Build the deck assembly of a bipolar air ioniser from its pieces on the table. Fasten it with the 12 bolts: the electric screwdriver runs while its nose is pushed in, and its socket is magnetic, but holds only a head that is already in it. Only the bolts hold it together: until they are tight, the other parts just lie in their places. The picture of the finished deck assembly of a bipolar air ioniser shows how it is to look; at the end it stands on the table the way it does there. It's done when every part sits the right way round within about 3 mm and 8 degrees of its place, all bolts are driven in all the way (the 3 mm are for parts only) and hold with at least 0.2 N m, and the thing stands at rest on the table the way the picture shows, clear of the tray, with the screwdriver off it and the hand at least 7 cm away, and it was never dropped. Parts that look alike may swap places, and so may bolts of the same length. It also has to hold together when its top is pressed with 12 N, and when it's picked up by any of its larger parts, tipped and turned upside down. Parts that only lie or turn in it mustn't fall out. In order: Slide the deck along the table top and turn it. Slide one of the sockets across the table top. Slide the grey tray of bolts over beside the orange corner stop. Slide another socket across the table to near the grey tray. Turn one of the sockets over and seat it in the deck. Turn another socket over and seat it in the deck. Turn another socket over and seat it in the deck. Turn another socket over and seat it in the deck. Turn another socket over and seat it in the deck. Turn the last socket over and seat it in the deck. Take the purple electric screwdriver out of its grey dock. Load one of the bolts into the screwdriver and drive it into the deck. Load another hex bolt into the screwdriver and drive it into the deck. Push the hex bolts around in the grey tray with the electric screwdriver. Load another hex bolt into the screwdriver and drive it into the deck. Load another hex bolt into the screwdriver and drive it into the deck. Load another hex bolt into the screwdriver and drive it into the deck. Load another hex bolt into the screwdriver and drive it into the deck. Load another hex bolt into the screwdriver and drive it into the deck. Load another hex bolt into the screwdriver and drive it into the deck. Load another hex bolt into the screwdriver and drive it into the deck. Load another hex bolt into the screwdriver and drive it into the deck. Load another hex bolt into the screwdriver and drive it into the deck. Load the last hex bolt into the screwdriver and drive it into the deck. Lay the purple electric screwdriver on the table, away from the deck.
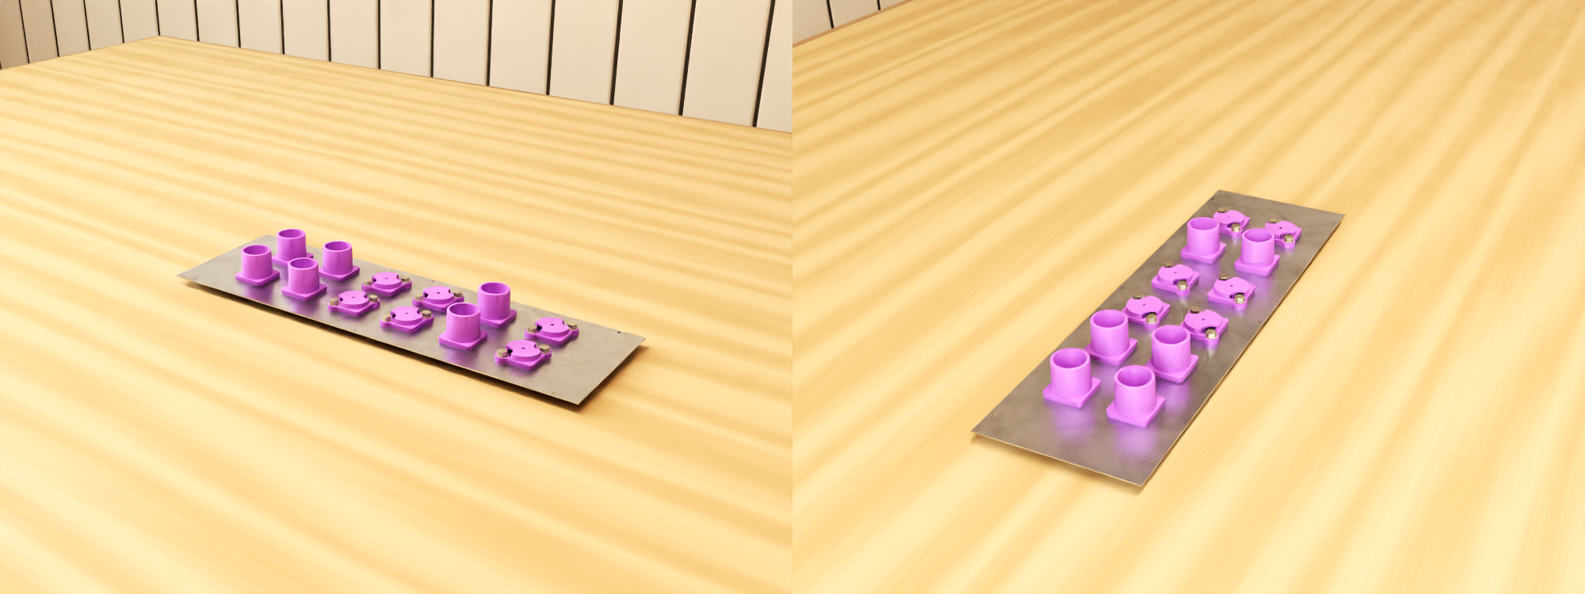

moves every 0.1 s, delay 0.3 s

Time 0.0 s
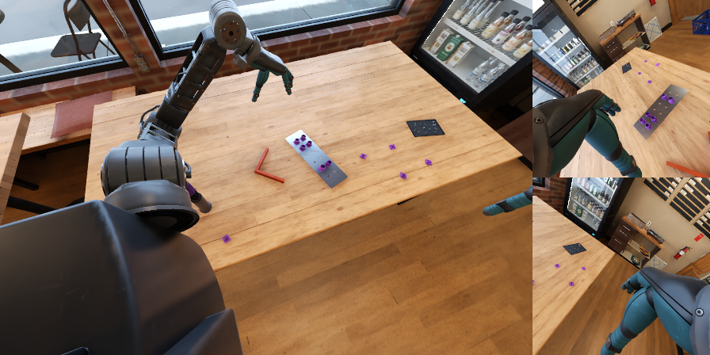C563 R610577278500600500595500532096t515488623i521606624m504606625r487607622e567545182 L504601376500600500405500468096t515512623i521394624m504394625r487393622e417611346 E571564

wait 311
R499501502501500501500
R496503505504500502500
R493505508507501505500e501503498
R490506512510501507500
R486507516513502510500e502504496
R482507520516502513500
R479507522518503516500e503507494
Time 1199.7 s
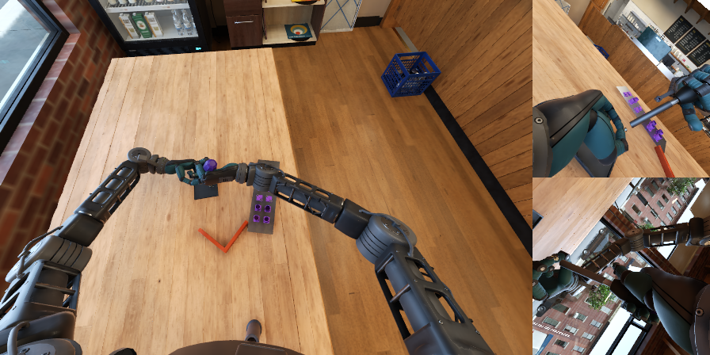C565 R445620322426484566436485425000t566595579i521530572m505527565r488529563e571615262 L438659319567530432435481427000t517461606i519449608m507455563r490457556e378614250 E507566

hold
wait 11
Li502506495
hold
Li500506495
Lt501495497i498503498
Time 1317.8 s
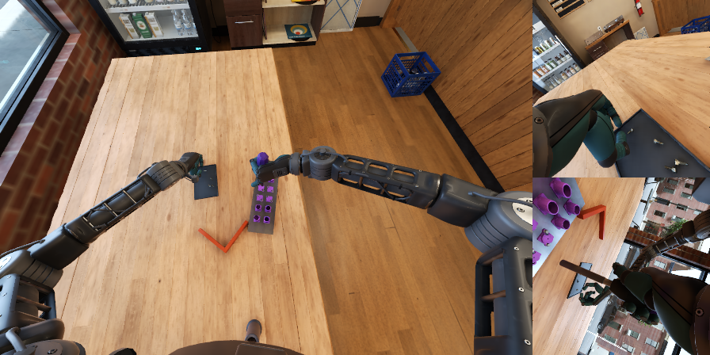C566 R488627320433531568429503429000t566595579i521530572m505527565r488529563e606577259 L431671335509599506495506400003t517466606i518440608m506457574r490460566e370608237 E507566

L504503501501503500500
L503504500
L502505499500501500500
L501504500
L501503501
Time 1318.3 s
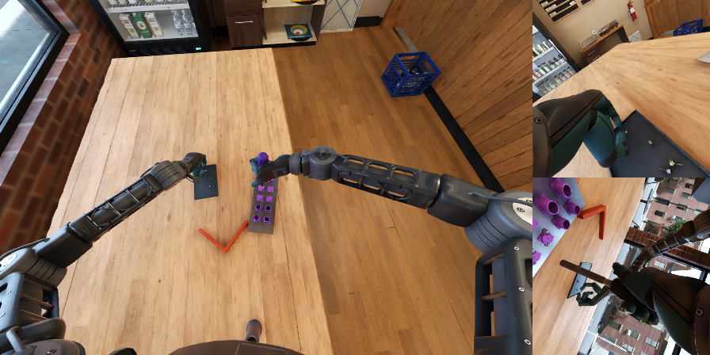C566 R488627320433531568429503429000t566595579i521530572m505527565r488529563e606577259 L433673335509599506490507401003t517466606i518440608m506457574r490460566e371609237 E507566

L500502500
L500502500
L499502500
hold
L500502500
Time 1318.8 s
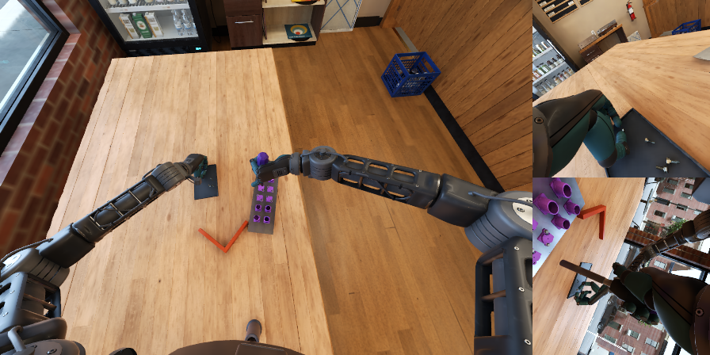C566 R488627320433531568429503429000t566595579i521530572m505527565r488529563e606577259 L434675335509599506490507401003t517466606i518440608m506457574r490460566e371609237 E507566

hold
L500500500
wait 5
Li499499501
hold
L501501501
L501502501t500495500i500505500
L500499500
Li500505500
L500502500i501505500
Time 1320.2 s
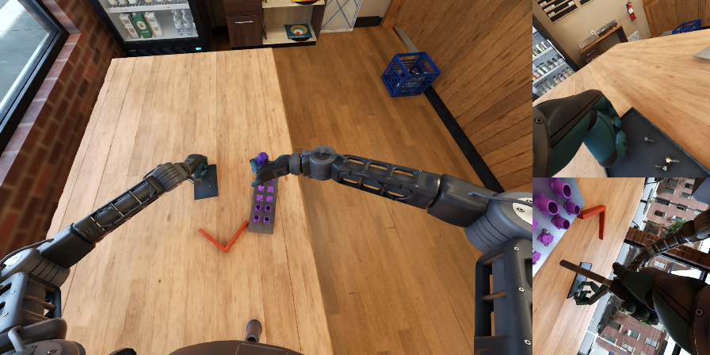C566 R488627320433531568429503429000t566595579i521530572m505527565r488529563e606577259 L434675335509599506490507401002t517466606i518441608m506457574r490460566e372610237 E507566

Li501505500
Lt500501499i500502499
Lt501497498i501505497m500500498r500500498
Lt501495497i501506496m500500497r500500497
L500502499m500500497r500500497
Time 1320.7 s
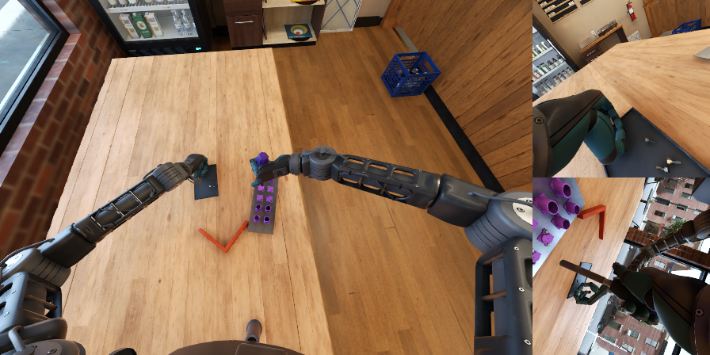C566 R488627321433531568429503429000t566595579i521530572m505527565r488529563e606577259 L434675335509599506490507401000t517461606i519448608m506457574r490460566e372610237 E507566

Li501504498m500500497r500500497
Lm500500497r500500497
Lm500500497r500500497
Lm500500497r500500497
Lm500500497r500499497
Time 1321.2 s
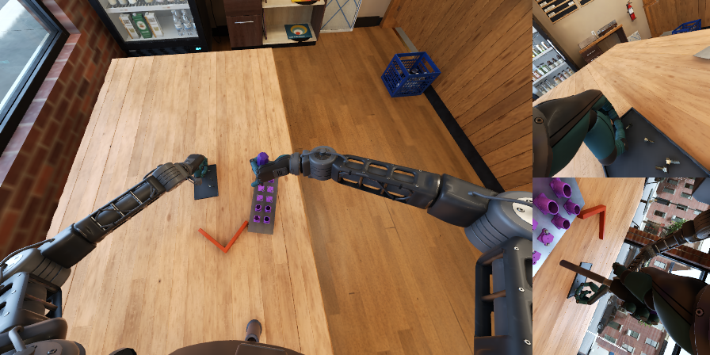C566 R490629326433531568430503429000t566595579i521530572m505527565r488529563e608579265 L436677341509599506490507401000t518461605i520450606m506457570r490459562e374612243 E507566

L500500500
L500498500t500499500i499499500m500500502r500500502
L500497501t500504501i499493501m500500506r500501506
Lt500506501i499490501m500500507r500501508
Li499493501
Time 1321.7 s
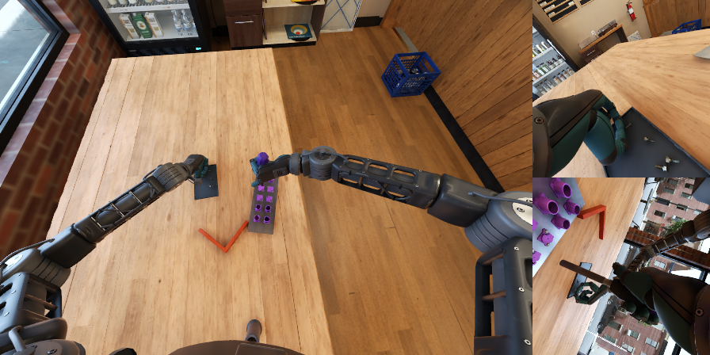C566 R488627320433531568429503429000t566595579i521530572m505527565r488529563e606577259 L434675335509599506490507401000t518461605i520449607m506457566r490459558e372610237 E507566

Lm500500503
Li499499500
hold
L500500500
hold
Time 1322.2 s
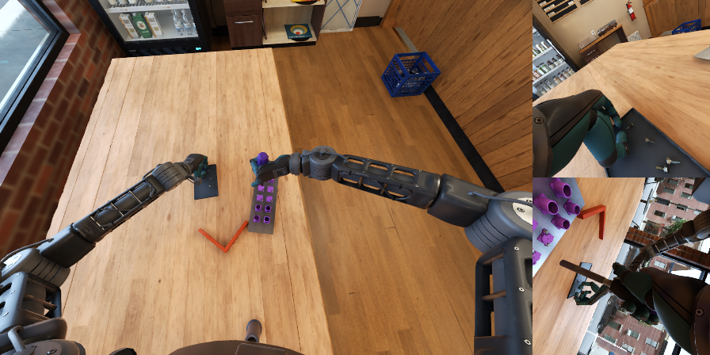C566 R488627320433531568429503429000t566595579i521530572m505527565r488529563e606577259 L434675335509599506490507401003t518466606i518440608m506457574r490460566e371609237 E507566

L498497500
L494492500
L490489501
L490489501
L493491501
hold
L499499500
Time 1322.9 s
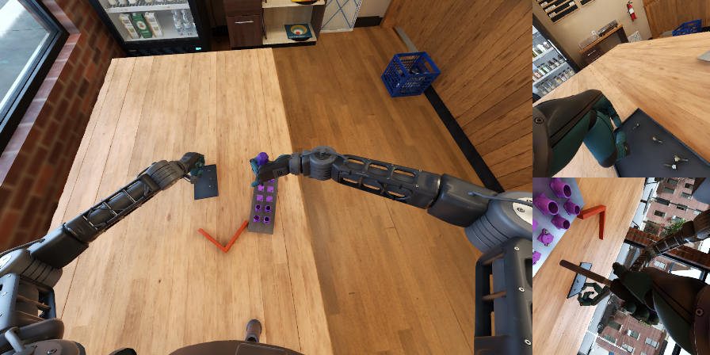C566 R488627320433531568429503429000t566595579i521530572m505527565r488529563e606577259 L430670335509599506490507401003t518466606i518440608m506457574r490460566e369606237 E507566

hold
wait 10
L502501501
L504502501
L505502500
L505502500499501500500
